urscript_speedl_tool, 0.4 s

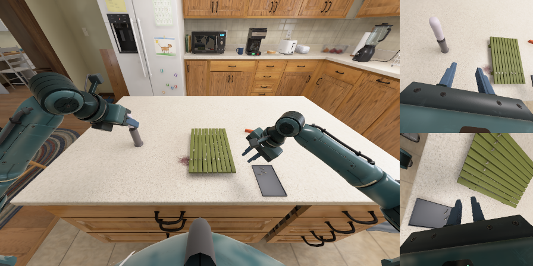R 194 411 359, -30 93 22, -58 -36 73, 22. L -246 261 376, 11 76 64, 98 0 -18, 45. Base. Head 0 39. Camera 523, 0 63 78, 100 0 0

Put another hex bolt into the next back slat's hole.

speedl(in_tool([-0.057, -0.073, 0.007, -0.02, 0.37, 1.02]), a=5) # right
rq_move(205) # right
speedl(in_tool([0.000, 0.000, 0.000, 0.00, 0.00, 0.00]), a=5) # left
rq_move(151) # left
set_base([0.000, 0.000, 0.000])
set_head([0.00, 0.00])
